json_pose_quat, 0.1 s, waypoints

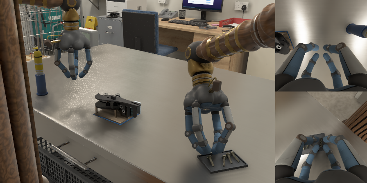R 311 -474 44, -62 -16 -77, 35 82 -45, 26, tips 0 -23 179, 22 0 179, 0 23 179, -23 0 179. L 676 43 107, 0 0 -100, -23 97 0, 29, tips 0 24 179, 24 0 179, 0 -24 179, -23 1 179. Base. Camera -404 -375 488, 92 14 -37, 15 -99 1
{"right": {"position": [0.311, -0.474, 0.044], "rotation": [0.298, -0.250, -0.906, 0.169], "gripper": 0.026, "thumb": [0.000, -0.023, 0.179], "index": [0.022, 0.000, 0.179], "middle": [0.000, 0.023, 0.179], "ring": [-0.023, 0.000, 0.179]}, "left": {"position": [0.676, 0.043, 0.107], "rotation": [0.001, 0.116, -0.993, -0.001], "gripper": 0.029, "thumb": [0.000, 0.024, 0.179], "index": [0.024, 0.000, 0.179], "middle": [0.000, -0.024, 0.179], "ring": [-0.023, 0.001, 0.179]}, "base": [0.000, 0.000, 0.000]}

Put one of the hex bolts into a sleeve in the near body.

{"right": {"position": [0.311, -0.474, 0.034], "rotation": [0.298, -0.249, -0.906, 0.168], "gripper": 0.027, "index": [0.023, 0.000, 0.179]}, "left": {"position": [0.676, 0.043, 0.108], "gripper": 0.028, "ring": [-0.024, 0.000, 0.179]}, "base": [0.000, 0.000, 0.001]}
